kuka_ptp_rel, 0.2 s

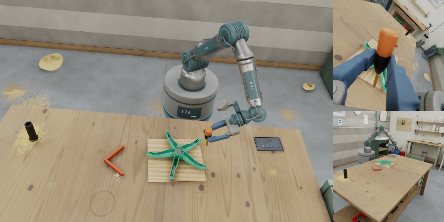R joints -31 35 105 -58 82 -57, 535 61 216, 18 -88 -44, -90 -33 29, 31. Torso joints 110. Base. Camera 1503 -129 1283, -71 -1 -70, -6 100 6

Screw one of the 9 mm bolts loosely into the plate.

PTP_REL {A1 3.34, A2 -0.91, A3 3.34, A4 -4.58, A5 0.17, A6 7.64}
GRIP(21.8)
